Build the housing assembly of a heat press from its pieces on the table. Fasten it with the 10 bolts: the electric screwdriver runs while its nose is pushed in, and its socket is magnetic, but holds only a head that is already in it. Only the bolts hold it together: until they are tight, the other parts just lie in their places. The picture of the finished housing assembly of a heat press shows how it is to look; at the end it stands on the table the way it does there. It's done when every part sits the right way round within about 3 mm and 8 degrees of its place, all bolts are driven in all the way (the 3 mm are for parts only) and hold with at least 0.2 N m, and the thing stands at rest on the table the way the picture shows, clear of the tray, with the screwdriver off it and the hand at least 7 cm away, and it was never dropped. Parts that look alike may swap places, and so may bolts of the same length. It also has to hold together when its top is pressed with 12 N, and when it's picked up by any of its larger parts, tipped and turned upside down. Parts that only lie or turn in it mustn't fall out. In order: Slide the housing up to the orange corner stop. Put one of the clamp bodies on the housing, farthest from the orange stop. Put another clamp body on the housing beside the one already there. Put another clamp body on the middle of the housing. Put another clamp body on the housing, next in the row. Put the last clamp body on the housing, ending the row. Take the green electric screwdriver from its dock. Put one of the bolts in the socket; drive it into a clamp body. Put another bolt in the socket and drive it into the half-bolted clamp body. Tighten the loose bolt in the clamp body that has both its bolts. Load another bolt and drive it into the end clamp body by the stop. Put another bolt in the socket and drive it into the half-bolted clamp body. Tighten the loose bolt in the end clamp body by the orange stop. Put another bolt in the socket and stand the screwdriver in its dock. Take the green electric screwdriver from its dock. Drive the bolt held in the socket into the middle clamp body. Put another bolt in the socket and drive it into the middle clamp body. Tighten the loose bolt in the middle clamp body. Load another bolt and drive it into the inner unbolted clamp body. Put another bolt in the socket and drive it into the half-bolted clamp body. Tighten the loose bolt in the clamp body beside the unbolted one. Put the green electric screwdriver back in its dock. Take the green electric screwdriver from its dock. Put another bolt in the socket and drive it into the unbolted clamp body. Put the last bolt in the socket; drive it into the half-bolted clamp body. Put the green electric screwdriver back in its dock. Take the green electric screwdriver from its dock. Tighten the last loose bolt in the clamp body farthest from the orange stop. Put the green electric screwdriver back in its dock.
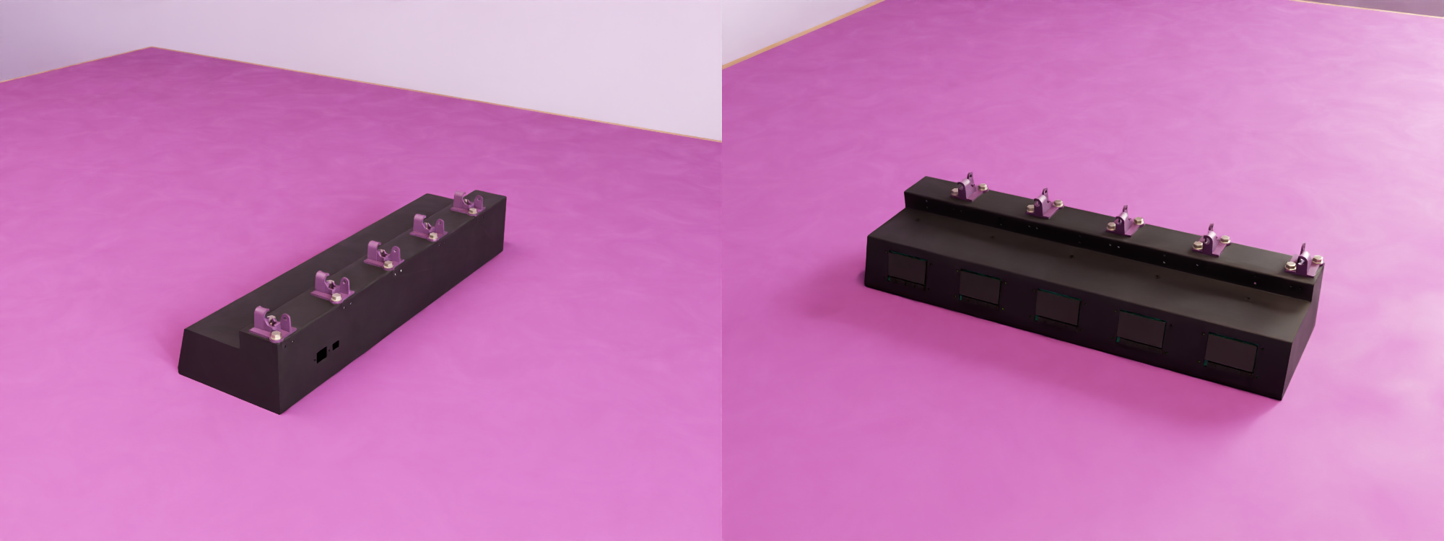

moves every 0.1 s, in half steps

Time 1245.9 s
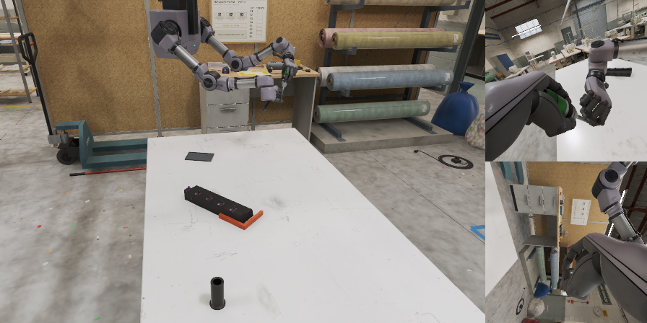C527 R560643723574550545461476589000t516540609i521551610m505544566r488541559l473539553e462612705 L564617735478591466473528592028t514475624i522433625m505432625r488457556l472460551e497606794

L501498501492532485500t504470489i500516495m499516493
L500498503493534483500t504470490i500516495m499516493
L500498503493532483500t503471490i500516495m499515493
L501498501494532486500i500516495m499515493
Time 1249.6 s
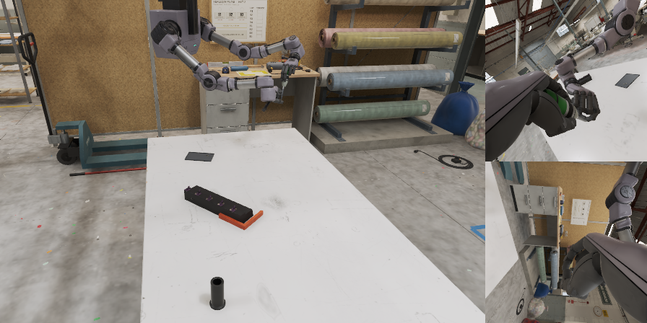C527 R560644724573550546461476589000t515541608i521550610m505544567r488541559l473539554e462612705 L564616736483593466536538585028t515475624i522433625m505432625r488457556l472460551e509588795

R497508494t500502499m500499502r500500502 Li500515495m499515493
R495514493l500500501 Lt503471490i500516495m499515494
R495522490m500500502r500499501 Lt503469489i500516495m499516493
R495526488m500500501r500499501l500499501 Li500517495m499516493
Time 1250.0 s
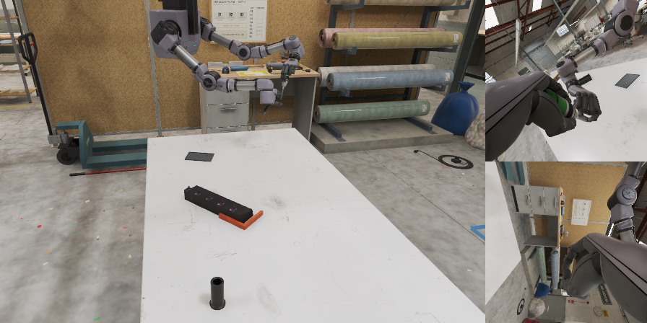C527 R559648722573550546461476589000t515541608i521550610m505544569r489541561l473539555e461612704 L564616736483593466536538585028t514475624i522433625m505432625r488457556l472460551e509588795

R495530485m500500501 Li500516495m499516493
R495530485r500500501 Li500516495m499516493
R496528486l500500501 Lt503470490i500516495
R497524489 Li500516495m499516494
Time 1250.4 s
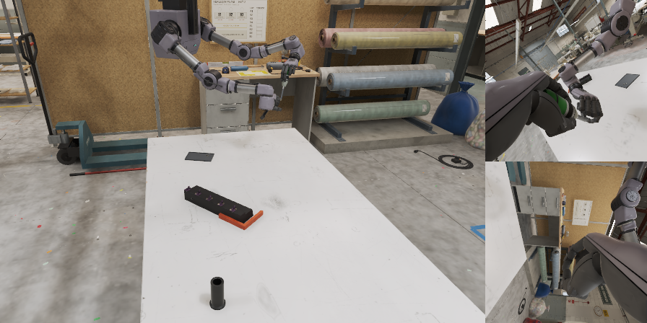C527 R558655719574550546461476589000t515541608i521550610m505543569r489541562l473538556e463609701 L564616736483593466536538585028t514475624i522433625m505432625r488457556l472460551e509588795

R498518493 Li500516495m499516494
R498510496 Lt503471490i500516495m499515494
Li500516495m499515493
R499502499 Li500515495m499515493
Rm500500501 Li500515495m499515493
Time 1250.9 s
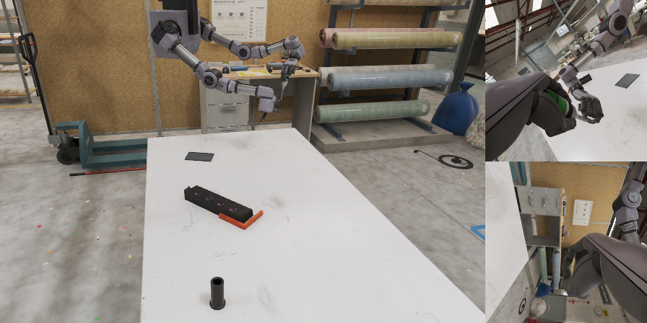C527 R558657718574550546461476589000t515541608i521550610m505543569r489541562l473538556e463608700 L564616736483593466536538585028t514475624i522433625m505432625r488457556l472460551e509588795

Li500516495m499515494
Lt504470489i500516495m499516493
Li500516495m499516493
Li500516495m499516493
Li500516495m499516493
Li500516495m499516493
Li500516495m499516493
Lt503470489i500516495m499516493
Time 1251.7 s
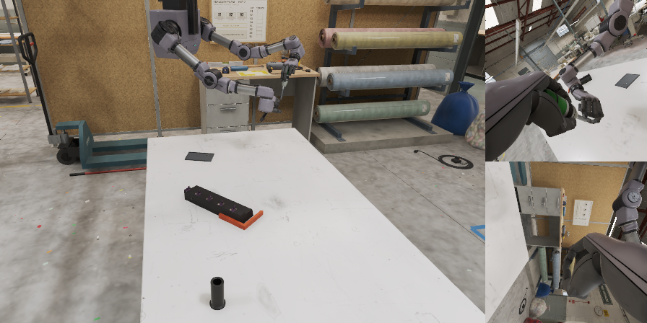C527 R558657718573550546461476589000t515541608i521550610m505543570r489541562l473538556e463608700 L564616736483593466536538585028t515475624i522433625m505432625r488457556l472460551e509588795

Li500516495m499516493
Li500516495m499516493
Li500516495m499516493
Li500516495m499516493
Li500516495m499516493
Li500516495m499516493
Li500516495m499516493
Li500516495m499516493
Li500516495m499516493
Li500516495m499516493
Li500516495m499516493
Li500516495m499516493
Li500516495m499516493
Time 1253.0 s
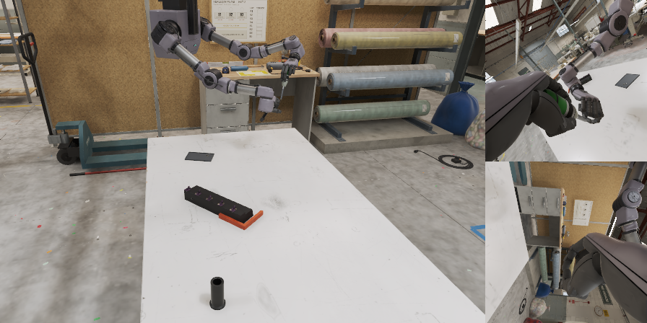C527 R558657718573550546461476589000t515541608i521550610m505543570r489541562l473538556e463608700 L564616736483593466536538585028t515475624i522433625m505432625r488457556l472460551e509588795

Li500516495m499516493
Li500516495m499516493
Li500516495m499516493
Li500516495m499516493
Li500516495m499516493
Li500516495m499516493
Li500516495m499516493
Li500516495m499516493
Li500516495m499516493
Li500516495m499516493
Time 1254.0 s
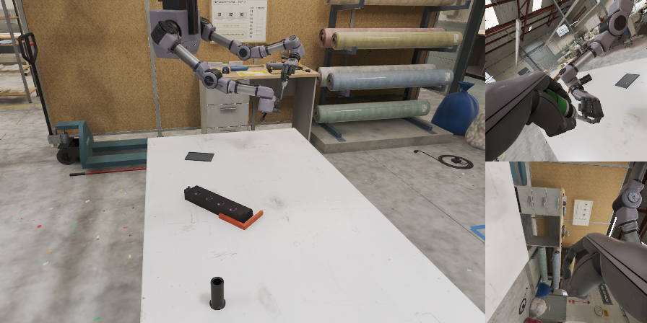C527 R558657718573550546461476589000t515541608i521550610m505543570r489541562l473538556e463608700 L564616736483593466536538585028t515475624i522433625m505432625r488457556l472460551e509588795

Li500516495m499516493
Li500516495m499516493
Li500516495m499516493
Li500516495m499516493
Li500516495m499516493
Li500516495m499516493
Li500516495m499516493
Li500516495m499516493
Li500516495m499516493
Li500516495m499516493
Li500516495m499516493
Li500516495m499516493
Li500516495m499516493
Li500516495m499516493
Li500516495m499516493
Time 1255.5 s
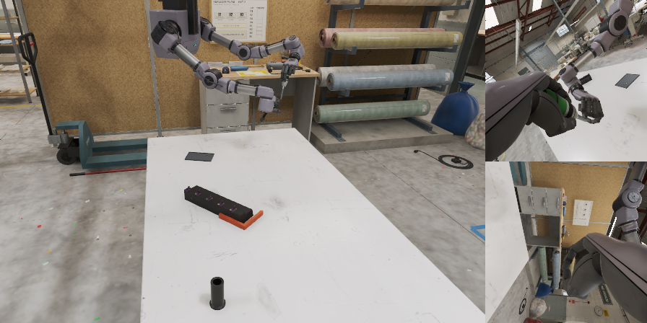C527 R558657718573550546461476589000t515541608i521550610m505543570r489541562l473538556e463608700 L564616736483593466536538585028t515475624i522433625m505432625r488457556l472460551e509588795

Li500516495m499516493
Li500516495m499516493
Li500516495m499516493
Li500516495m499516493
Li500516495m499516493
Li500516495m499516493
Li500516495m499516493
Li500516495m499516493
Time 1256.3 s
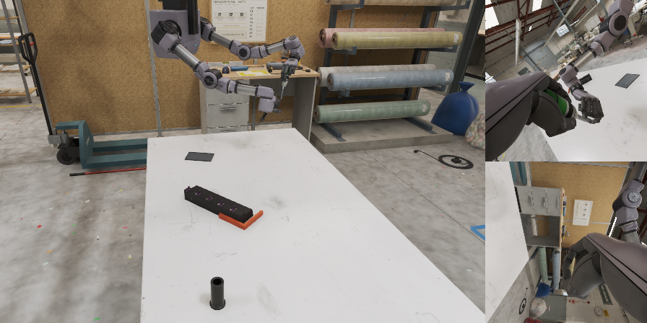C527 R558657718573550546461476589000t515541608i521550610m505543570r489541562l473538556e463608700 L564616736483593466536538585028t515475624i522433625m505432625r488457556l472460551e509588795

Li500516495m499516493
Lt502470489i500516495m499516493
Li500516495m499516493
Li500516495m499516493
Li500516495m499516493
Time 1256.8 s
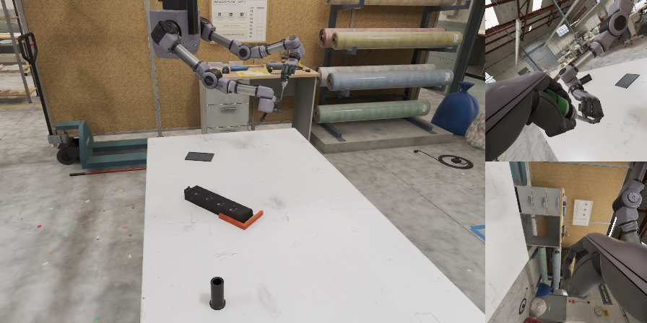C527 R558657718573550546461476589000t515541608i521550610m505543570r489541562l473538556e463608700 L564616736483593466536538585028t514475624i522433625m505432625r488457556l472460551e509588795

Lt503470489i500516495m499516493
Li500516495m499516493
Li500516495m499516493
Li500516495m499516493
Li500516495m499516493
Li500516495m499516493
R500500497499502501500 L500498503t504470489i500516495m499516493
R497500494499504504500 L502502507501498499500i500516495m499516493
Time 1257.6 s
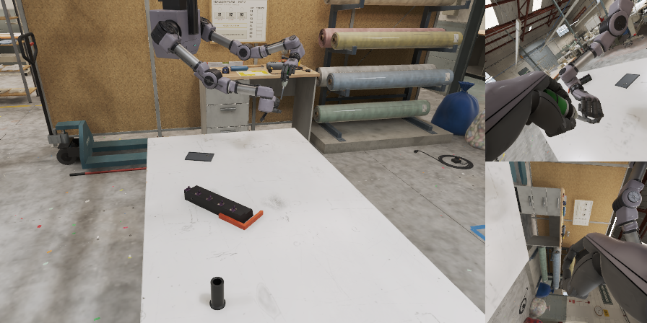C527 R558657718573551545462476589000t515541608i521550610m505543570r489541562l473538556e463609700 L564616736483593466536538585028t514475624i522433625m505432625r488457556l472460551e509588795

R491504489500508508500 L502508515504494498500i500516495m499516493
R485506481501514514500 L503518527506492500500i500516495m499516493
R479510473500520521500 L503526535508488500500t503469489i500516495m499516493
R477512469500522524500 L504530541511486499500i500516495m499516493
